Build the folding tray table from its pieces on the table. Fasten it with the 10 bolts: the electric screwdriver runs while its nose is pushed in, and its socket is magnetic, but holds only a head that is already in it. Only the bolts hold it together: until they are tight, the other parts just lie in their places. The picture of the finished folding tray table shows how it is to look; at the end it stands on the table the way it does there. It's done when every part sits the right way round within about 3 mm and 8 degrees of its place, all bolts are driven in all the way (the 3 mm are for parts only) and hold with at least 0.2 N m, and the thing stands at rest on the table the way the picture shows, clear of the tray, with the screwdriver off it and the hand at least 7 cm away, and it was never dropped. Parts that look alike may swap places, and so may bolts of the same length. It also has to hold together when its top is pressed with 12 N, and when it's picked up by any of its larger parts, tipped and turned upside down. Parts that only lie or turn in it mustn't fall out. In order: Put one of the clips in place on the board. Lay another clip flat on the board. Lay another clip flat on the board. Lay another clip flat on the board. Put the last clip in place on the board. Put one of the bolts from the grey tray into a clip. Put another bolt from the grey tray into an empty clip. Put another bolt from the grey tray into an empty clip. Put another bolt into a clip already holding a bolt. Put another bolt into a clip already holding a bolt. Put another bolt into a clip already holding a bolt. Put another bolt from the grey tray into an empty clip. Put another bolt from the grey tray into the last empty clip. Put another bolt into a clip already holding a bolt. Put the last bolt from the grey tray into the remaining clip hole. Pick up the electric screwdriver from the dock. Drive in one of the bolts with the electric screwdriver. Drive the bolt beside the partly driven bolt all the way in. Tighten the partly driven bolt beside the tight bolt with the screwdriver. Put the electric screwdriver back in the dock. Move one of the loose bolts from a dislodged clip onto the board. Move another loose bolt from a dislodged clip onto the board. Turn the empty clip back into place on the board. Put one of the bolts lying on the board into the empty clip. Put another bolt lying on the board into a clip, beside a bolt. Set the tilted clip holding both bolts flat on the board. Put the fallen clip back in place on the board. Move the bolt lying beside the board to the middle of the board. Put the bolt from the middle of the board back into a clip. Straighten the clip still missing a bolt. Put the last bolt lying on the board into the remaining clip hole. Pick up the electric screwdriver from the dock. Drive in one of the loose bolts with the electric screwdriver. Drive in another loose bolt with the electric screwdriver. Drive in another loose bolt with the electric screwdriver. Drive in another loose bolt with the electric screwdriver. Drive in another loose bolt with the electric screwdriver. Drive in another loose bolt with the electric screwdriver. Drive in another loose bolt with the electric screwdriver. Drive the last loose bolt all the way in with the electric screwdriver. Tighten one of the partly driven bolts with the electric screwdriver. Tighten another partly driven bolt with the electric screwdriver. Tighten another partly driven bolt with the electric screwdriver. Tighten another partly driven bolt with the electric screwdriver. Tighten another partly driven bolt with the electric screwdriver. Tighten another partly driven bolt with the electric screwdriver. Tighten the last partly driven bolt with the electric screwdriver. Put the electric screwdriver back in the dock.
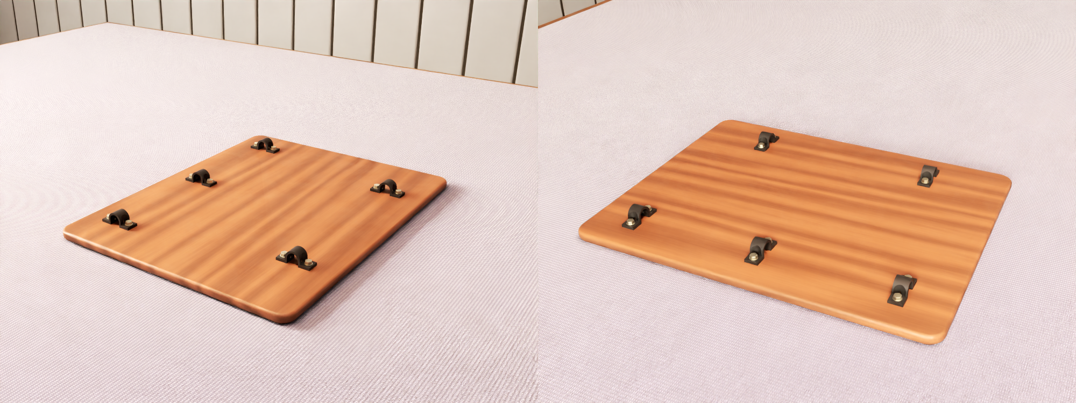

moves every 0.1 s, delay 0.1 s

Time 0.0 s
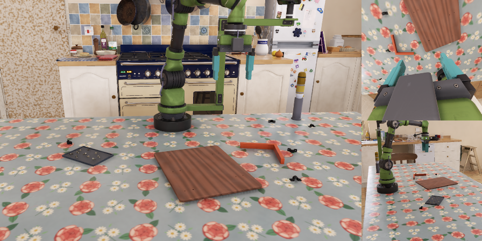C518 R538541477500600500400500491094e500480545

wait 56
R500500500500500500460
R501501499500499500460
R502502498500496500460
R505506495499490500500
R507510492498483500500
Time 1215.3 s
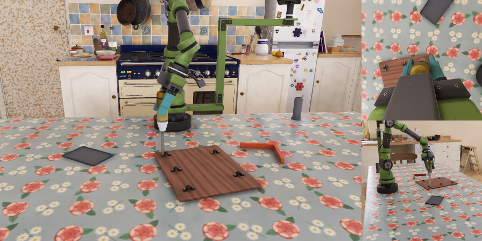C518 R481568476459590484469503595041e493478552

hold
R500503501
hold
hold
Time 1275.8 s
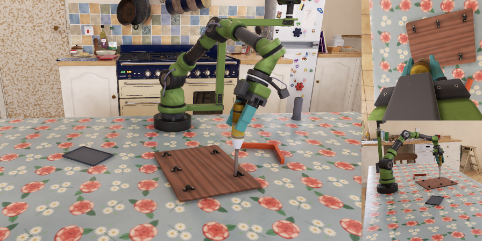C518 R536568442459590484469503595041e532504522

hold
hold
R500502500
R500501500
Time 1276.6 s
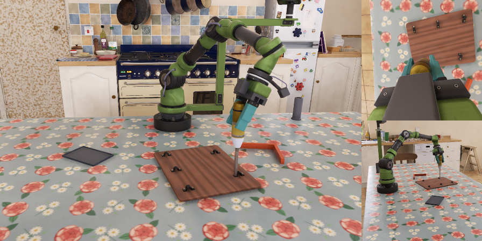C518 R536568442459590484469503595041e532504522

hold
hold
hold
hold
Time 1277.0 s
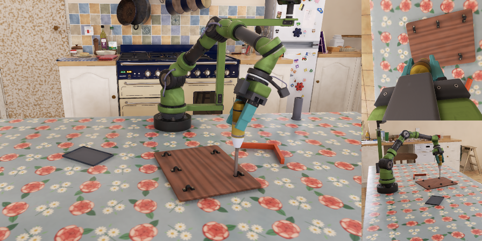C518 R536568442459590484469503595041e532504522

hold
hold
hold
R499500502498500500500
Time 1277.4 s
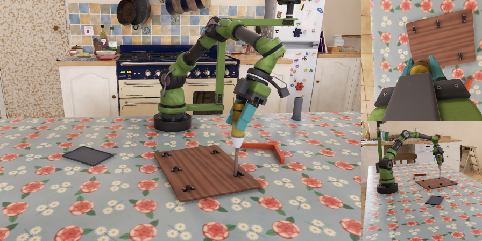C518 R536568442459590484469503595041e532504522

R498500505496500499500
R497500508494500498500
R497500510493501498500
R496500511492501497500
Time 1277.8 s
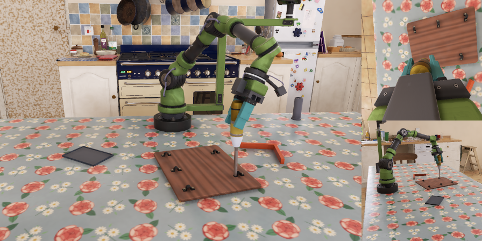C518 R535568444461589478469510595041e531500527

R496501512492500497500
R496501512492500497500
R496501512492500497500
R496502512492500497500
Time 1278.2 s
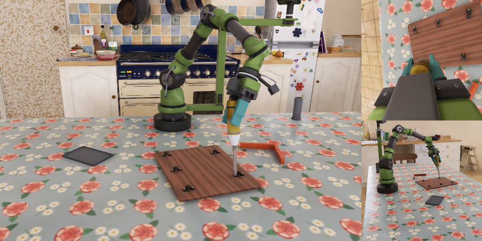C518 R533568450465587465470525592041e527491538

R496502512492500497500
R497502511492501497500
R497502511493501497500
R497502509494500498500
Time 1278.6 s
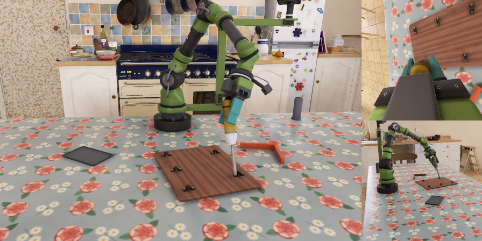C518 R532570455468583454472538588041e524487546

R497502508495500498500
R498500505497500499500
R499498502
R500496501
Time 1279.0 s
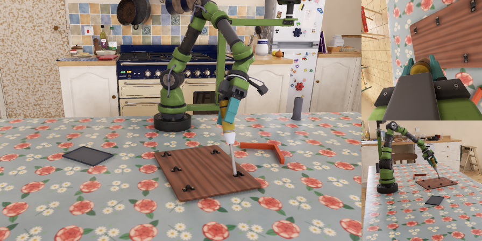C518 R531570457470581450473543586041e521485548

R501494500
R502488496503500501500
R504483491507500502500
R507483486511500504500
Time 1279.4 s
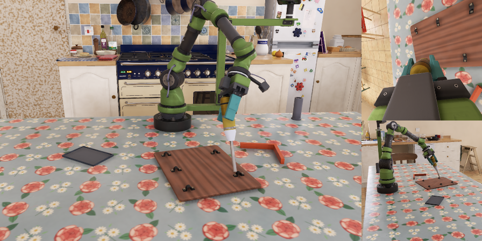C518 R532566455469583454472538588041e520486546

R511486482514500505500
R515492479517500506500
R516497479517499506500
R514502482514499505500
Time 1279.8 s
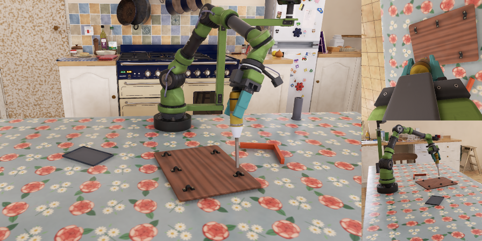C518 R537562447461589475470513594041e529496531

R510503486510500503500
R505502492506500501500
hold
R501499499
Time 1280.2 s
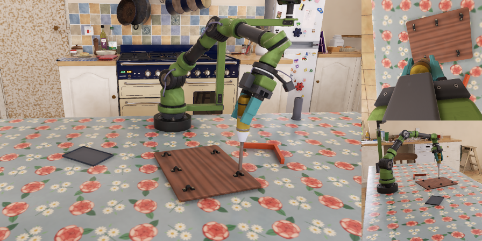C518 R539564443459590484470503595041e532504523

hold
hold
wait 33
R501499501
R502500501
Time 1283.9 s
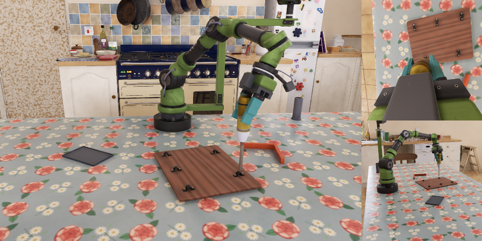C518 R540564443459590484470503595041e532504523

R503501501
R504502501
R503503501
R502505500
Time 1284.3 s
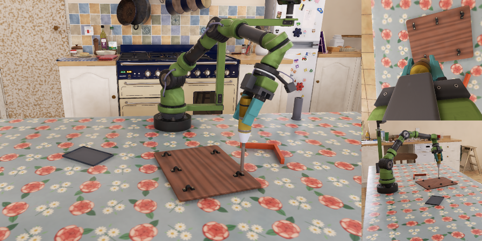C518 R541565443459590484470503595041e532504523

R501505500
R500504500
R500503500
R500502500
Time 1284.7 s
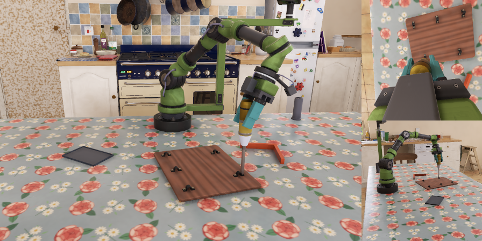C518 R541567443459590484470503595041e533505523

R500504500
R500504500
R500504500
R500505500
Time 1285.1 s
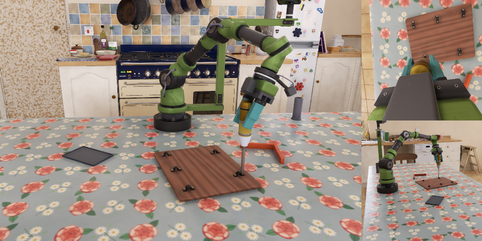C518 R541567443459590484470503595041e533505523

hold
R500503500
R500503500
hold
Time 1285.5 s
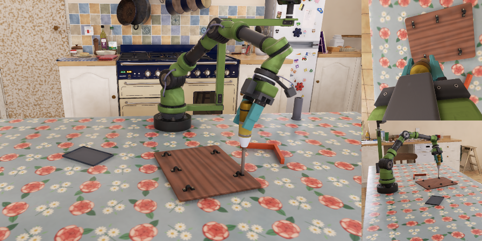C518 R541568443459590484470503595041e533505523

hold
R500504500
hold
hold
